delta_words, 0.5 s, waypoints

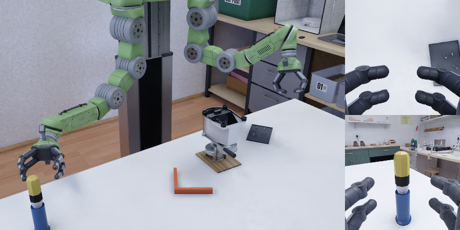R -394 687 965, 13 7 -99, -99 0 -13, 80, tips 18 -48 147, 18 48 147, -18 48 147, -18 -48 147. L 501 631 1463, 5 89 -44, -86 26 43, 34, tips 18 25 131, 18 -25 130, -18 -25 130, -18 25 130. Base. Camera 1597, 1 45 89, 100 -1 0

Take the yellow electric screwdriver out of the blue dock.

R left 1 down 1 near 4 ccw 1 close 16t500511500i500490500m500489500r500510500 L left 1 down 1 tipaway 0 open 1i500500500m500499500r500501501 B500500500
